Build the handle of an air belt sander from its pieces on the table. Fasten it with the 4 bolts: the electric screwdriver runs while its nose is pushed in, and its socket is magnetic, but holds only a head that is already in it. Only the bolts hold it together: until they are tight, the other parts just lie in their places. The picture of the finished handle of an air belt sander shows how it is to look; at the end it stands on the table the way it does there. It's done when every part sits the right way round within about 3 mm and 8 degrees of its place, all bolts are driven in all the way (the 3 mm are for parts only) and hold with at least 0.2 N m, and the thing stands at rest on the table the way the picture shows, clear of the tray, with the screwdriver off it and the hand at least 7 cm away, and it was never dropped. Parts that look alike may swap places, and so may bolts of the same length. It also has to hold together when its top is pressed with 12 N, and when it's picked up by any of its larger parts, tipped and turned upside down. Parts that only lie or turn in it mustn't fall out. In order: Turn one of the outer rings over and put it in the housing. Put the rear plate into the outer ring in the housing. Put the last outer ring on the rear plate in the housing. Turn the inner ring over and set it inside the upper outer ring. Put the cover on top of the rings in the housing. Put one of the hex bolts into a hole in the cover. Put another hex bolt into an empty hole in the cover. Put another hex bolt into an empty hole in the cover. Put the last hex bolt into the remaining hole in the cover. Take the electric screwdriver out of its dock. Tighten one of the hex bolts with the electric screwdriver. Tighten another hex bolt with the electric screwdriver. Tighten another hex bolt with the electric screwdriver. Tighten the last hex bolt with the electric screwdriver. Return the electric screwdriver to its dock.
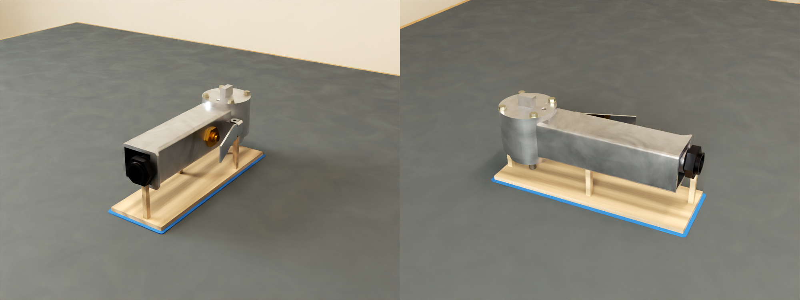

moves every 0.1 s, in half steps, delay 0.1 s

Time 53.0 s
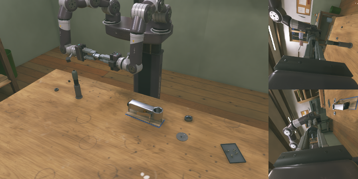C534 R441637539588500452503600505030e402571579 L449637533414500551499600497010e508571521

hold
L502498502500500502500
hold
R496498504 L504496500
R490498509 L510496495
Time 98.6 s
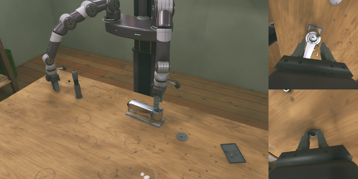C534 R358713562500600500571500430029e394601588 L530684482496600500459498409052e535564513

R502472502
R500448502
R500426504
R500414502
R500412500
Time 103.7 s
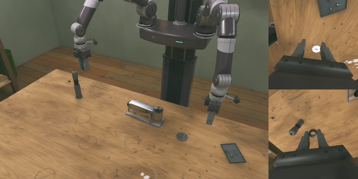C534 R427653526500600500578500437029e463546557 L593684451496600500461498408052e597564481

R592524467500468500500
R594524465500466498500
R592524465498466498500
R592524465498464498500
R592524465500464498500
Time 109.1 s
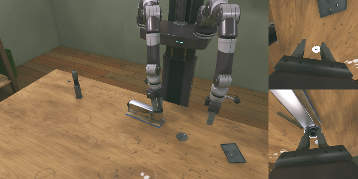C534 R531692482513598485577499564029e521574525 L593684451496600500461498408052e597564481

R500502504511500509500
R500502504513500511500
R500502502515500513500
R500502502515500513500
R500502502511500509500
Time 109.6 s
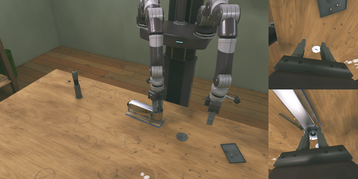C534 R531693482505600497577499564029e524577523 L593684451496600500461498408052e597564481

R500500502506500506500
hold
R500498502
hold
hold
R500498502
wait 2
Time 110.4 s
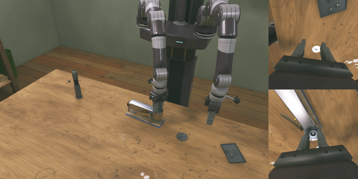C534 R531693482499600502577499564029e526580522 L593684451496600500461498408052e597564481

hold
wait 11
R500498502500500500515
R500498502500500500508
hold
hold
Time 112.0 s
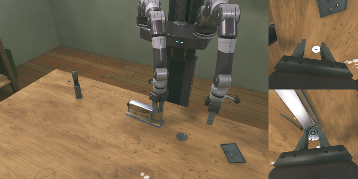C534 R531693482499600503577499564037e526580522 L593684451496600500461498408052e597564481

hold
R500492502
R500486502
R500478502
R500470502
R500468504
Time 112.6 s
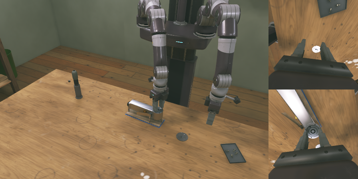C534 R531690481499600502577499564037e526578523 L593684451496600500461498408052e597564481

R498470504
R498480504
R498488502
hold
R498496502
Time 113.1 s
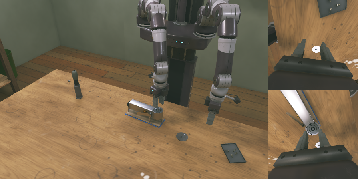C534 R531684482499600502577499564037e526572523 L593684451496600500461498408052e597564481

hold
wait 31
B500499500
B500491500
B500477500
B500463499
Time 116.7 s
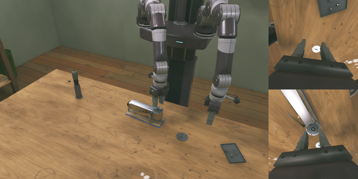C534 R530684482499600503577499564037e525572524 L592684451495600500461498408052e596564482

B500452499
B500447499
R500498504 B500449499
B500457499
B500470500
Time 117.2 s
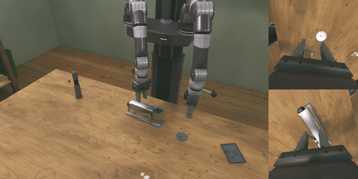C534 R506684495500600502577499564037e502572536 L568684464496600500460498408052e573564494

B500485500
hold
hold
hold
hold
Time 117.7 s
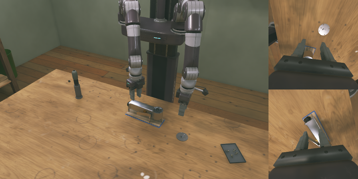C534 R500684498499600503577499564037e495572540 L562684467496600500460498408052e566564498

hold
hold
hold
hold
hold
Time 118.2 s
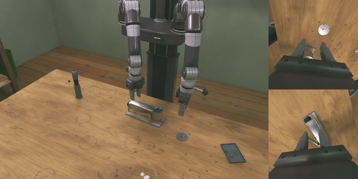C534 R500684498500600502577499564037e495572540 L561684467496600500460498408052e566564498

hold
hold
R498498504500500500492
R494498508
R487500517500502500500
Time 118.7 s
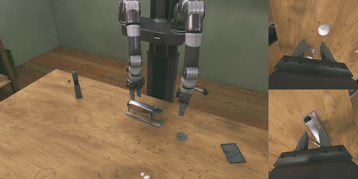C534 R500684498499600503577499564030e495572540 L561684467496600500460498408052e566564498

R474502531500506500500
R459502548500510500500
R445504565498514500500
R436508576498518500500
R432512582500520500500
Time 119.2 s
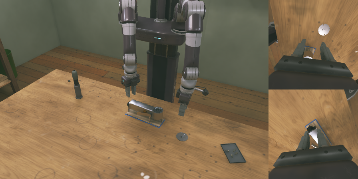C534 R491685508500600502582499558029e490567541 L561684467496600500460498408052e566564498

R430514582502522500500
R430512580500524500500
R428512582500526502500
R430510580500528502500
R432510580500530500500
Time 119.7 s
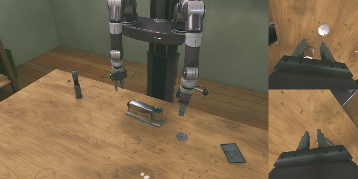C534 R472689530500600501592499538029e474564545 L561684467496600500460498408052e566564498

R432510580500532500500
R430508578500534500500
R428508574500536500500e416508533
R426508574502538502500
R417510566502540502500
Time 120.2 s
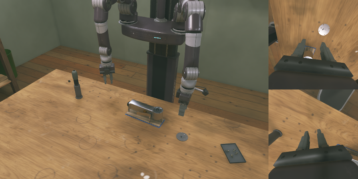C534 R452692552501600501600499507029e452565553 L561684467496600500460498408052e566564497

R413514553500540502500
R408514547500540502500
R404512543500540502500
R404510541500538502500
R404510539500534502500
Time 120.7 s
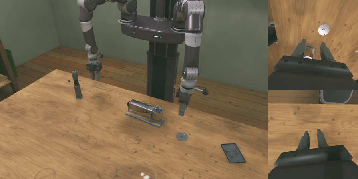C534 R428695567501600501595499469029e430568569 L561684467496600500460498408052e566564497

R408512543500530502500
R410512545500530502500
R408510543500528502500
R404508541500524502500
R402508541500522502500
